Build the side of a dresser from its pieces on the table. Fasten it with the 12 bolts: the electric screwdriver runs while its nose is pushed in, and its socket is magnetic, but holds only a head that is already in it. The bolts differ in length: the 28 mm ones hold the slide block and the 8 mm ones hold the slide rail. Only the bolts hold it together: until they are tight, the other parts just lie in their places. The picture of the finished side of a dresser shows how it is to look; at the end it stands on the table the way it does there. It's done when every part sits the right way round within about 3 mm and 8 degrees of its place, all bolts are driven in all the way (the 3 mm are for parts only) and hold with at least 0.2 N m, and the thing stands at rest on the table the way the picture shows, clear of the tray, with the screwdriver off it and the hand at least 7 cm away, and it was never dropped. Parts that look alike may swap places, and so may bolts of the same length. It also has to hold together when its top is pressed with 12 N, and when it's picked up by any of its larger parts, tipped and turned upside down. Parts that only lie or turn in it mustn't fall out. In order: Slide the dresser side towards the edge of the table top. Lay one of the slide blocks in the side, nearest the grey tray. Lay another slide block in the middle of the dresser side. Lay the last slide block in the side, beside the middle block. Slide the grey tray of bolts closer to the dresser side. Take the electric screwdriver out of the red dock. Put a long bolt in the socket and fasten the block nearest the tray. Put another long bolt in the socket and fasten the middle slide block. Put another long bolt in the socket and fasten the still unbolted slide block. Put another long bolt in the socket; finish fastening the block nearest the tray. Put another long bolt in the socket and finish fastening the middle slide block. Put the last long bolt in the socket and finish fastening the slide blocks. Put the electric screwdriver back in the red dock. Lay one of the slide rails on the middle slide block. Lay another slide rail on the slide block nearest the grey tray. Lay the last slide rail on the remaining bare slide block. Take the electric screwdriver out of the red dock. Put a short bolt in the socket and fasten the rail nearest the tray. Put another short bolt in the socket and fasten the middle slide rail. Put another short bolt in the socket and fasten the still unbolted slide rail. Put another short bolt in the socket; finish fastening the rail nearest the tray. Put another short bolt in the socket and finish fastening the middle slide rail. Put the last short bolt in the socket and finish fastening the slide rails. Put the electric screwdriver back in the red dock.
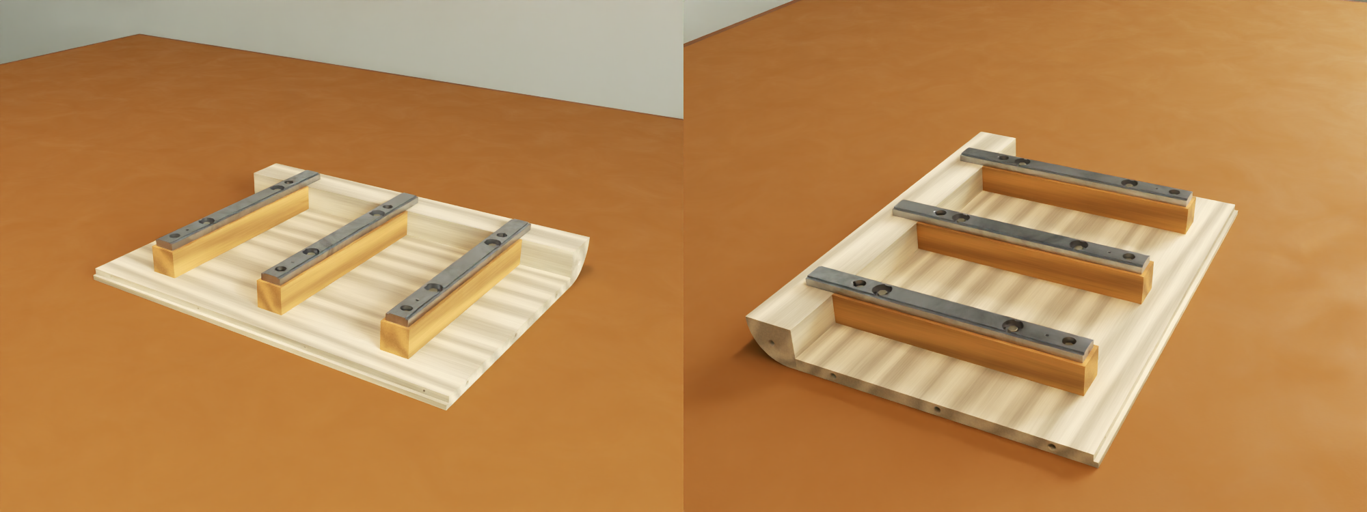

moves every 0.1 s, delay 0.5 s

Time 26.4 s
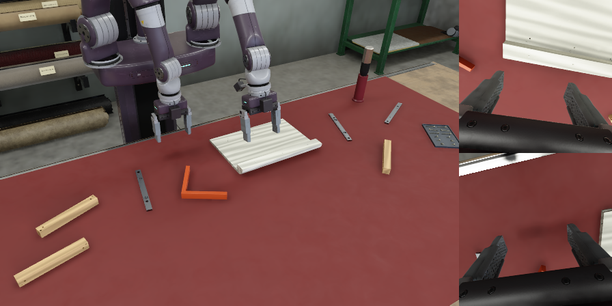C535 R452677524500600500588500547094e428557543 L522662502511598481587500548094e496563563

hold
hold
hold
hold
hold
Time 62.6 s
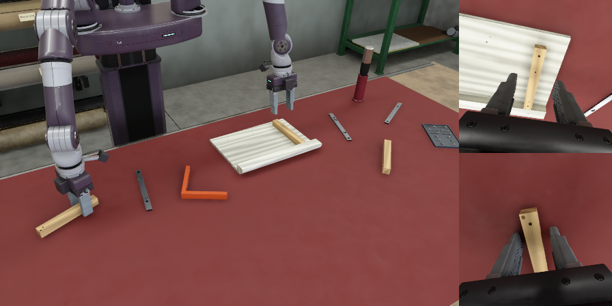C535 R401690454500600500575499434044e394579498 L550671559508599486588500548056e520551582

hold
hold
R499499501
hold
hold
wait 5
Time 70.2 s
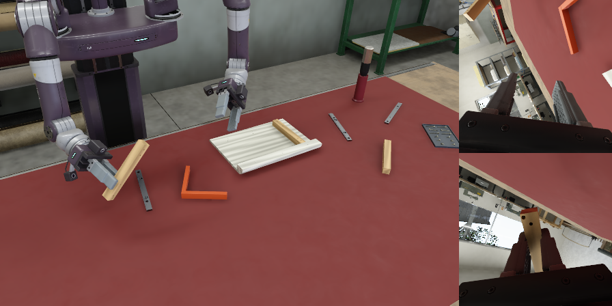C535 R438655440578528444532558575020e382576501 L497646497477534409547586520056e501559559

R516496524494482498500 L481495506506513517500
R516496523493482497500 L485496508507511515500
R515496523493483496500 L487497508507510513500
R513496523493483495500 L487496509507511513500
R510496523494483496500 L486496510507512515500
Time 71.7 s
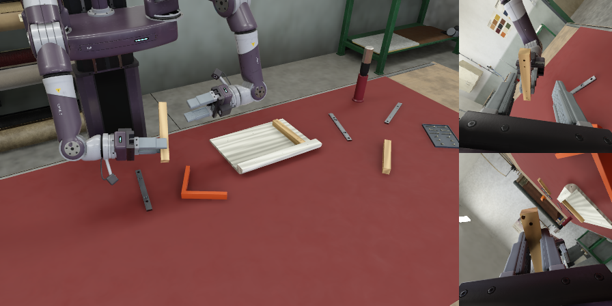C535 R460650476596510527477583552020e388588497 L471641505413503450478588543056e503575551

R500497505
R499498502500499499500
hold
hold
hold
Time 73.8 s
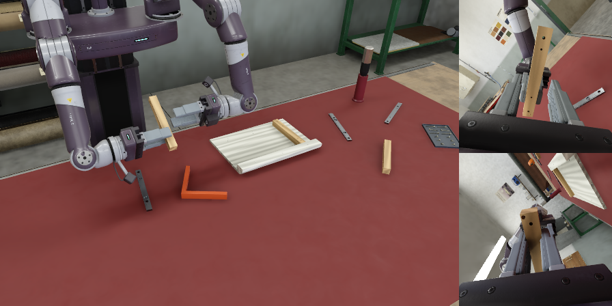C535 R461648485588499548477587544020e391596497 L459643494411499454477587544042e495580543

hold
hold
L500499501500500501460
L500499501500500501460
L499499501500500500479
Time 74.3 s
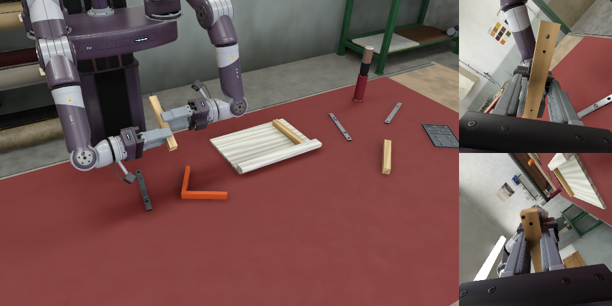C535 R461648485588499548477587544020e391596497 L454643491412500453476587544042e491580540

hold
hold
hold
hold
hold
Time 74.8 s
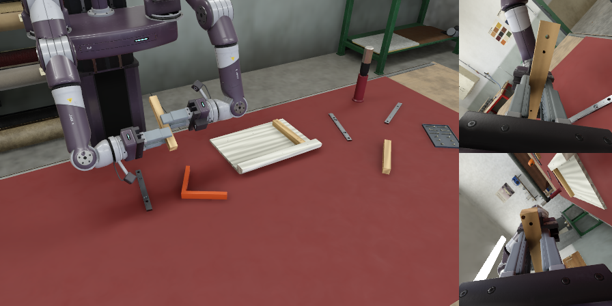C535 R461648485588499548477587544020e391596497 L454643491412499453476587544020e491580540

hold
hold
R499499501500500500528
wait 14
Le495504506
Le492507511
Le492507511
Le492507511
Le491508512
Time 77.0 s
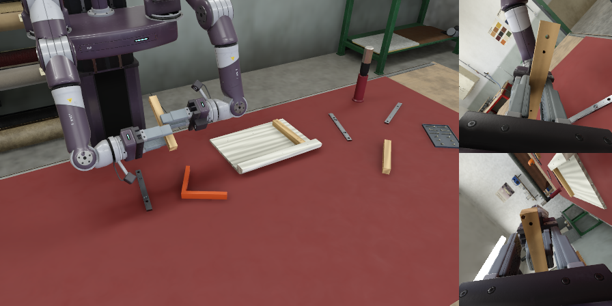C535 R461648485588499548477587544048e391596497 L454643491412499453476587544020e491580540

Le491510512
R498499500 L504499501500499499500e493508513
R491499495 L518501504501495497500
R483499489499501501500 L529502504502490494500
R477499481499504502500 L527503499503487492500
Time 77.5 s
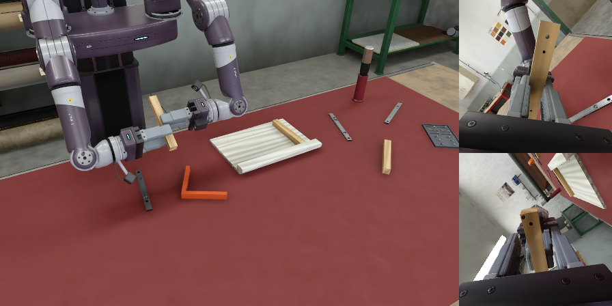C535 R461648485588499548477587544048e391596497 L454643491412499453476587544020e487583546

R477499476498508503500 L521503493503485492500
R486500477497513503500 L519504490502484493500
R497500481497515503500 L519504489501484493500
R504500482498516502500e497492506 L519503491499484494500e496495507
R505500482498516501500 L519503492499483495500
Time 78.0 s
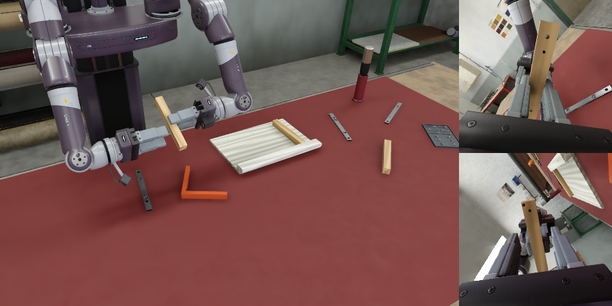C535 R456648481588501547476587544048e386595495 L463644492417505444477587543020e488581553

R504500482498517500500 L520503494500483495500
R502501481499517499500 L522503495502483495500
R500500480500516499500 L525503498504483496500
R497500480501516501500 L527503501505482496500
R493500480501517503500 L527504503505482496500
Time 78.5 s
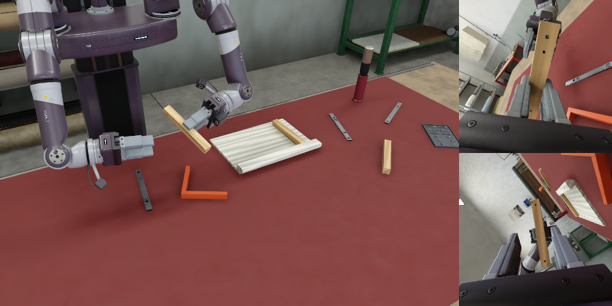C535 R452649469597506523484587546048e382590496 L474646486438515423475589537020e488577557

R489501481502517504500 L528504504505483497500
R488501481503517504500 L529503504503482497500
R488501481503517504500 L530503505502481497500
R487500481502517502500 L531504508503481498500e495498506
R486500481502517501500 L532504512504482500500
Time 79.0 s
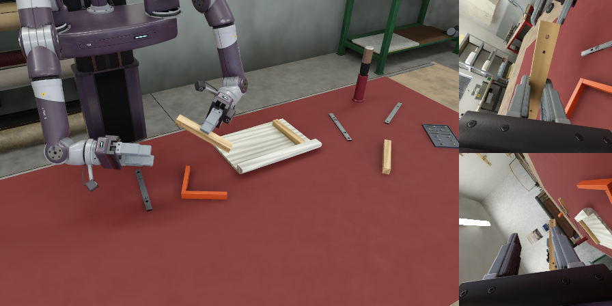C535 R451649457599508489499587548048e382587498 L489649485470525408471589534020e487571560

R484501481503517502500 L532505515506481501500
R482502482504517502500 L531507518507481502500
R479502483507517503500 L531506520507480502500
R477502483509517504500e499487506 L532505522506480503500
R476502483509518504500 L532504522505480503500
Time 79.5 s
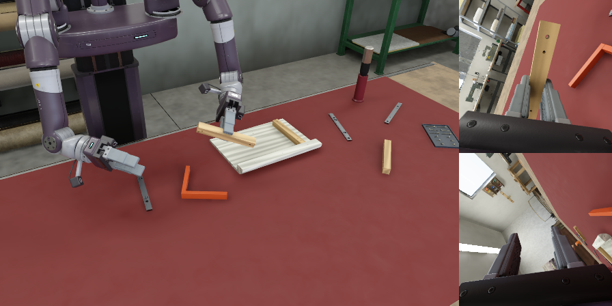C535 R445650447592514462509585552048e381582501 L504651488500531405464589529020e485569563

R475501484508518504500 L531504523505479504500e497496504
R474502486509519503500 L529506525505478507500
R474501487510519502500 L527505527506478509500
R473502490512519502500 L524506529506478510500
R471502492515519502500 L522505529507479511500
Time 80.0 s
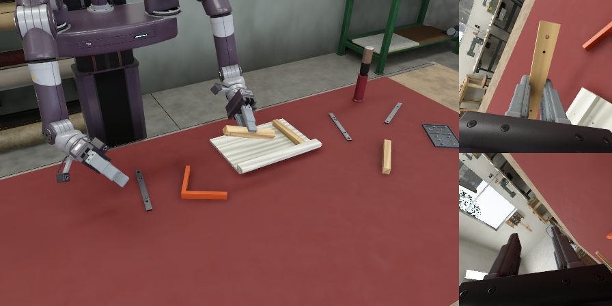C535 R434652437575524438521579557048e380575503 L522655498530542415451584524020e486566565

R470502494516519502500 L515508527510482513500
R471502498517519503500e500480505 L506511523513486515500
R475504504520516506500 L496514517515492517500
R481505510522512507500 L489514513517497519500e504492495
R486505516523507509500 L484514513518499520500
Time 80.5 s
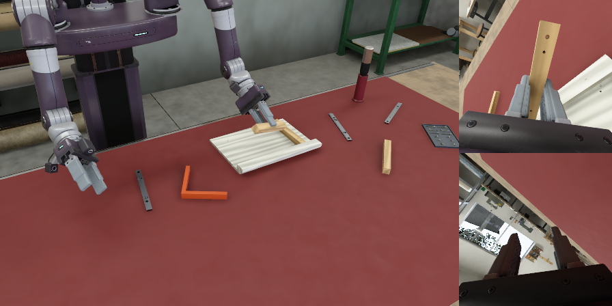C535 R419653431549541424538569562048e380567505 L537659512552557437432573509020e486561567

R489504521524502509500 L484512512516499520500
R491503525524500509500 L488511513512493518500e509502493
R491501525523501509500e508476482 L493509514509487515500
R491501527523501509500 L495509515507484513500
R491501527523500508500 L495510514507483513500
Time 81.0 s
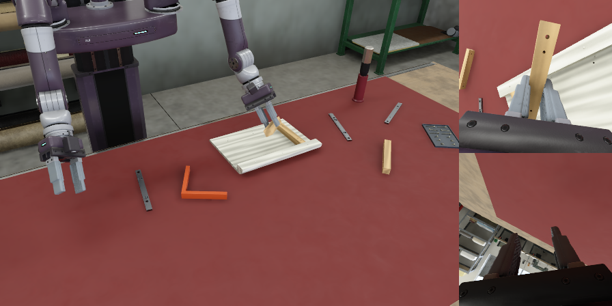C535 R406656433524571434551549571048e381555506 L537666522540585465412546512020e488556564

R490502528524504507500 L496510515506481512500
R490500528524511507500 L501507515504476509500
R489500528521520507500 L503507513503475506500
R490500526518527508500 L503506511503478505500
R490501525515530509500 L501504509502483503500
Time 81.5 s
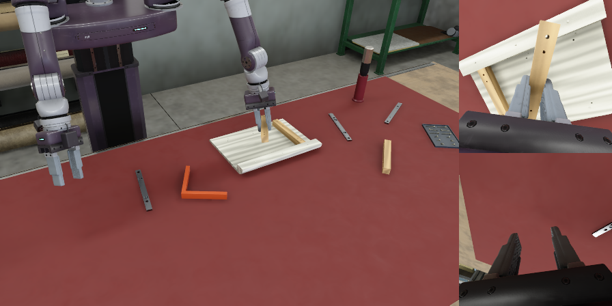C535 R402658446510595470547522585048e383545500 L531672529515598488401515500020e494559561

R490502524512530509500 L501502506502488502500
R491501522505522506500 L500501504501493501500
R492501519498510501500
R495500513496503499500
R497499506 L499498501500500500500
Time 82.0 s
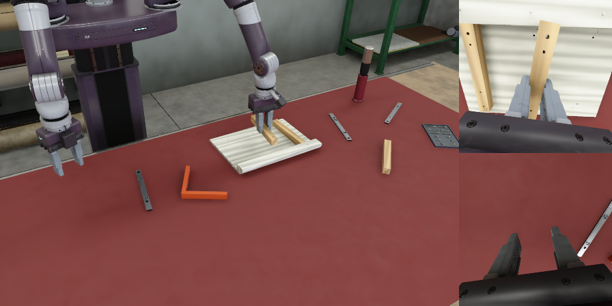C535 R397658461496600508572498569048e385546496 L532677536502600499409502460020e498563562

hold
hold
hold
hold
hold
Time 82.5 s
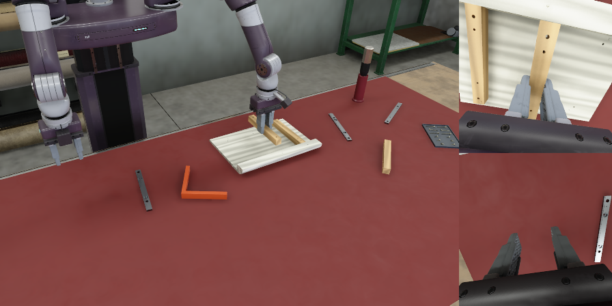C535 R394659470494599513588500547048e384544498 L533678537501600500413501452020e499564562

hold
hold
hold
hold
hold
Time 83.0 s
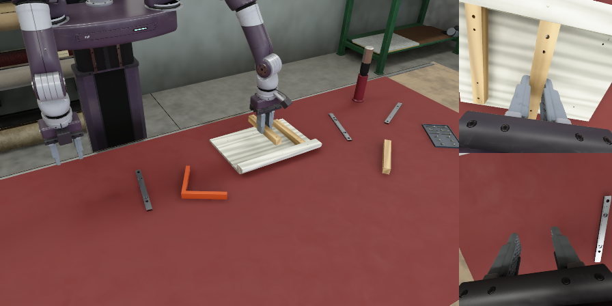C535 R394659470493599513588500547048e384544498 L533678537501600501413501452020e499564562

hold
L500505500
L500513499500501500500
L500517498499501500500
L500518499
L500514500
L500509499
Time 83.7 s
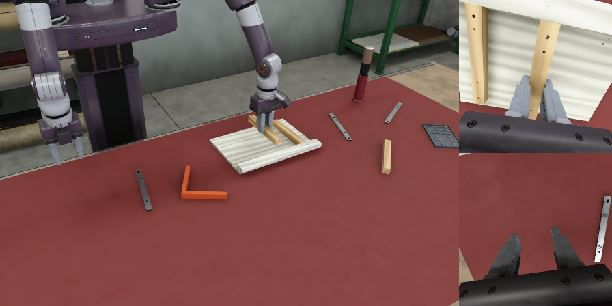C535 R393659470493599513588500547048e384544498 L533679537501600501413501452020e499565562

L500504499
L500501500
hold
hold
Le503498497
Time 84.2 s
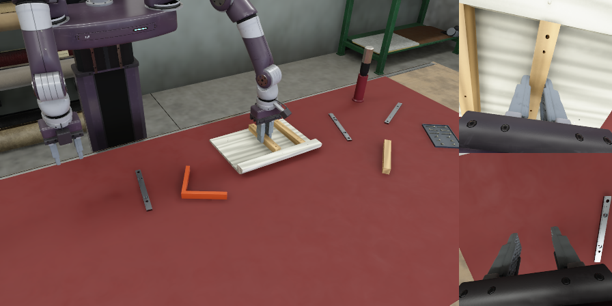C535 R394659470493599513588500547048e384544498 L533688536501600500412501452020e500573561

hold
L500501500
L500502500
L500502500
hold
hold
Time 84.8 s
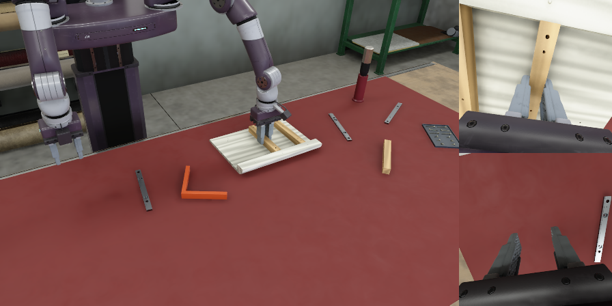C535 R393659470493599513588500547048e384544498 L533688536501600500412501452020e501573561

R500499500499500500500 L500501500
L500501500
hold
hold
hold
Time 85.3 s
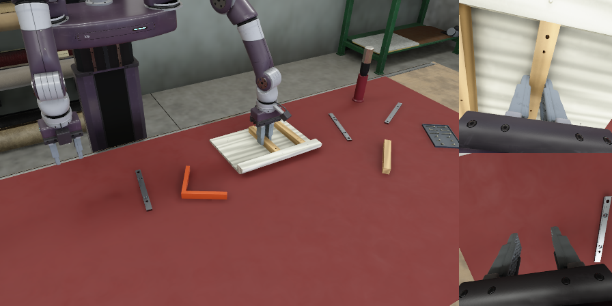C535 R393659470493599513588500547048e384544498 L533689536501600500412501452020e501574561

hold
hold
Le503500496
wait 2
L499500500501500500520
L499499499
hold
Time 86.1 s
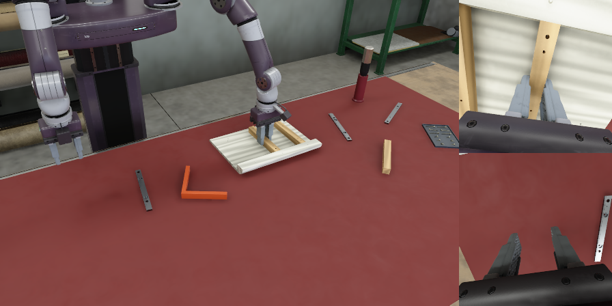C535 R393659470493599512588500547048e384544498 L533689536501600500412500452020e501574560

L499489501
L500475501500501500516
L504466494502501502500
R499500501 L509465482505500504500
L512470478506500504500
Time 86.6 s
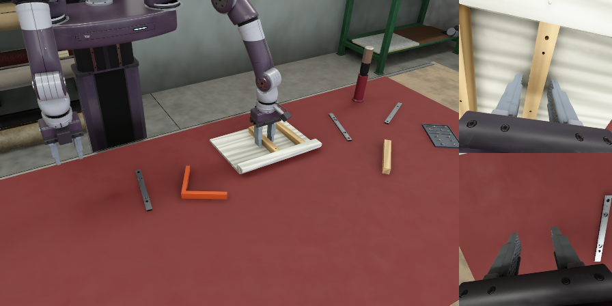C535 R394659470493599512588500547048e384543498 L533689536501600500412501452040e501574560

L509479482505500503500
L504488489
L501495496501500500500
hold
hold
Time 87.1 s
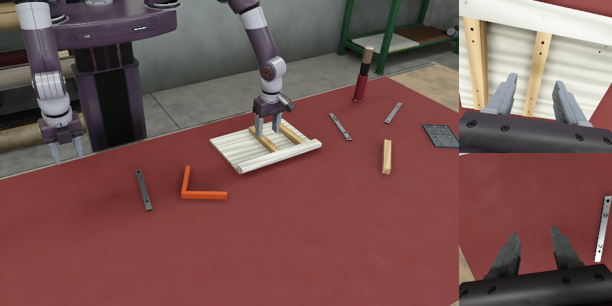C535 R393659470493599512588500547048e384544498 L536675531498600505412500453056e502565557

hold
hold
hold
hold
L499498501
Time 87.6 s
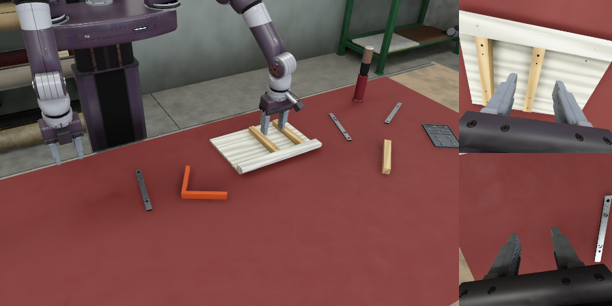C535 R394659470493599512588500547048e384543498 L538671527496600509412501453056e502566555

hold
hold
hold
hold
hold
hold
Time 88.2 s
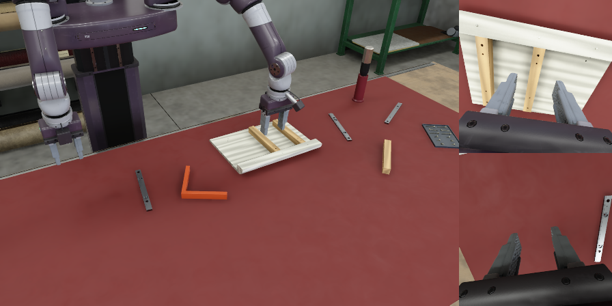C535 R394659470493599512588500547048e384544498 L538670527496600508412501453056e502565555

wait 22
R499496501 L498496500500505501500
R499490501 L495490500500515502500
R499483501 L491483499499526502500
R499477501 L487478499499535503500
R499472501 L485474499499540504500
R500469501 L484473498499542505500
R500468502 L484473498499542505500
R500468502 L484472497499542505500
R500469501 L484472498499542505500
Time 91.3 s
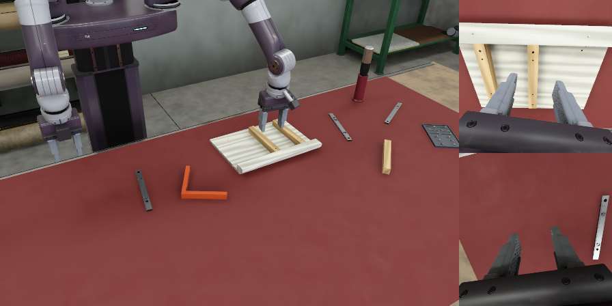C535 R394654470493599512588500547048e384538500 L536666526496600509402498479056e500558554

R499470501501500500500 L485472498499541505500
R498474500 L486472498499541505500
R499479500 L486473498499542506500
R499483500 L486473498498542506500
R499487500 L485474499498541505500
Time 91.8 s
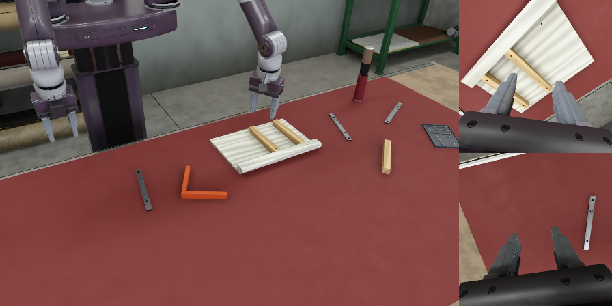C535 R394637471494599512588500547048e382526506 L527651525496599510417491555056e494544554

R499492500 L485474500499541505500
L485474499499542506500
L485474498499542506500
L486473498498541505500e491478500
R499499501e500502501 L486474498498540505500
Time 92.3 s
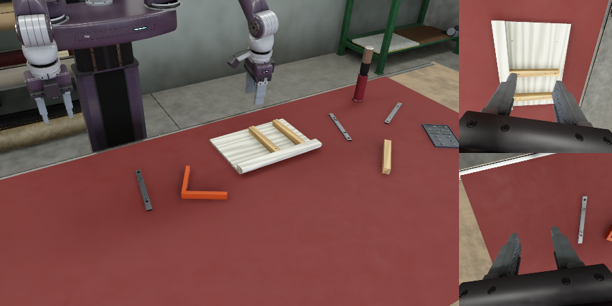C535 R394626470494599512588500547048e380519510 L520637524495599511482489598056e488532556

R499499501 L486476499498538505500e492480500
Re499504502 L487480500499532505500
L491483498499524504500e495488499
Re500503501 L494492500500515503500
L498495500500506501500
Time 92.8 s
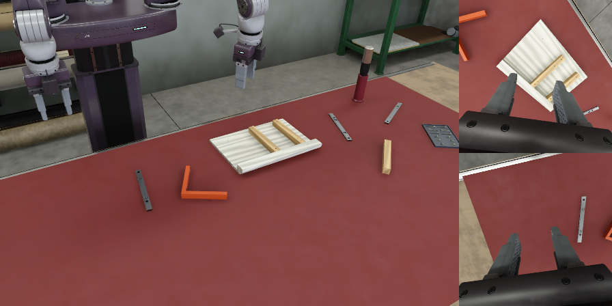C535 R394624470494599513588500547048e380519510 L513622522495599512557493582056e481520558

hold
hold
hold
L499500501
R500503501 L499502500
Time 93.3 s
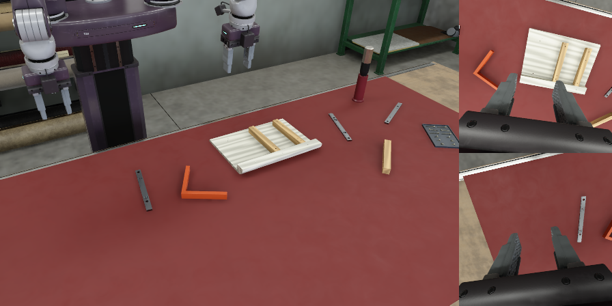C535 R393625470494599513588500547048e380520510 L508615522494599513588500548056e478516559

R500508501e500509499 L499507500e500509499
R499513501e500515500 L500513501e500515500
R499517501e499519501 L500518501e500520500
R500521501e500523500 L499521501e500523500
R500526501e500528500 L499526501e500528500
R499529500e500531500 L500529501e500531500
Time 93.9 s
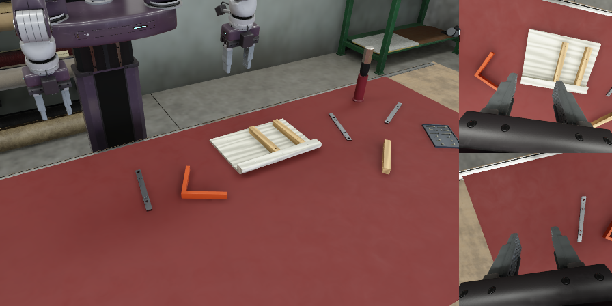C535 R394625470494599513588500547048e380521510 L508616522494599513588500548056e479517558

R499532501e500533500 L500532501e500534500
R500534501e500535500 L499534501e500535500
R500535501e500536500 L499535501e500536500
R499535501e500536500 L499535501e500537500
R499535501e500536500 L500534501e500536500
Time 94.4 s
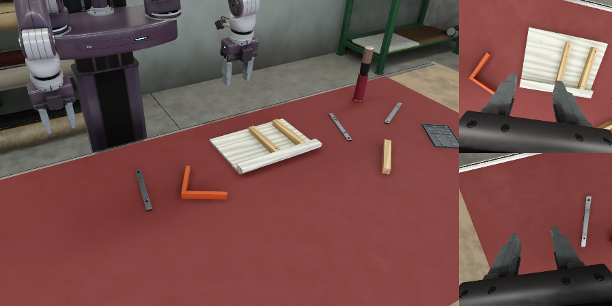C535 R393638470494599513588500547048e380535510 L508628522493599513588500548056e479531559

R499533501e500534500 L500533501e500534500
R500530501e500532500 L499530501e500532500
R500527501e500529500 L499527501e500528500
R500524501e500525500 L500523501e500524500
R499519501 L500519501e500521500
